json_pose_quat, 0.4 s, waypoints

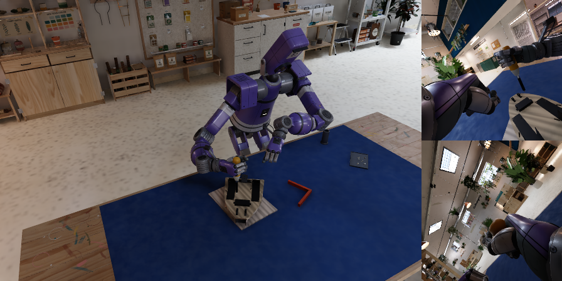R 485 -391 299, 19 97 13, 97 -20 10, 0, tips 36 63 103, 20 35 71, 6 34 70, -9 31 66. L 470 -280 221, 18 -37 -91, -69 62 -38, 0, tips 35 -65 102, 21 -42 64, 5 -40 64, -10 -38 58. Base. Camera 1388 -977 1104, -77 34 -54, 44 90 -5
{"right": {"position": [0.485, -0.391, 0.299], "rotation": [0.449, -0.489, -0.445, -0.602], "gripper": 0.000, "thumb": [0.036, 0.063, 0.103], "index": [0.020, 0.035, 0.071], "middle": [0.006, 0.034, 0.070], "ring": [-0.009, 0.031, 0.066]}, "left": {"position": [0.470, -0.280, 0.221], "rotation": [0.008, -0.383, 0.900, -0.210], "gripper": 0.000, "thumb": [0.035, -0.065, 0.102], "index": [0.021, -0.042, 0.064], "middle": [0.005, -0.040, 0.064], "ring": [-0.010, -0.038, 0.058]}, "base": [0.000, 0.000, 0.000]}

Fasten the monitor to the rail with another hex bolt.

{"right": {"position": [0.486, -0.391, 0.299], "rotation": [0.445, -0.491, -0.449, -0.599], "thumb": [0.034, 0.066, 0.102], "index": [0.022, 0.044, 0.058], "middle": [0.006, 0.043, 0.058], "ring": [-0.009, 0.040, 0.053]}, "left": {"position": [0.469, -0.279, 0.222], "rotation": [0.006, -0.380, 0.902, -0.206], "index": [0.021, -0.042, 0.065], "ring": [-0.010, -0.038, 0.059]}, "base": [0.000, -0.020, 0.001]}
